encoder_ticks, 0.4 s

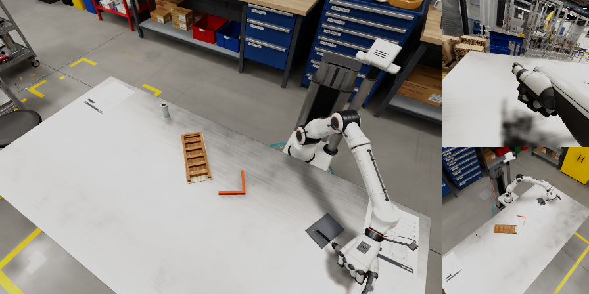R joints -41 27 84 -75 50 102, 726 414 768, 40 28 -88, 84 -50 22, 0, tips 80 141 111, 31 54 86, 7 51 76, -17 52 67, -40 54 86. Torso joints 179. Base. Camera 1151 50 1847, -54 -32 -78, -51 86 0
1577,2350,3006,1196,2621,3214,0,80,141,111,31,54,86,7,51,76,-17,52,67,-40,54,86,179,0,0,2048

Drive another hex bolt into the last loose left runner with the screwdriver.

1579,2338,3021,1195,2619,3215,0,80,141,111,31,57,83,8,54,78,-17,53,67,-39,56,84,179,0,0,2048
